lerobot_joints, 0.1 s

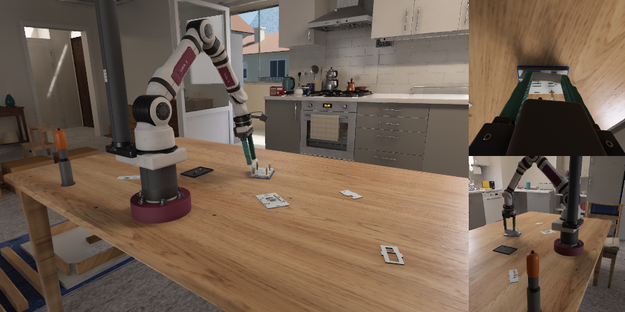R joints -4 39 105 -26 35 -101, 432 -7 59, 13 -14 -98, 94 34 8, 50. Camera -507 -701 372, 74 62 -25, 63 -77 -3
{"j1.pos": -3.7, "j2.pos": 38.7, "j3.pos": 105.0, "j4.pos": -25.5, "j5.pos": 35.0, "j6.pos": -100.7, "grip.pos": 62}

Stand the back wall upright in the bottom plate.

{"j1.pos": -2.6, "j2.pos": 38.5, "j3.pos": 105.4, "j4.pos": -22.2, "j5.pos": 34.5, "j6.pos": -105.7, "grip.pos": 53}
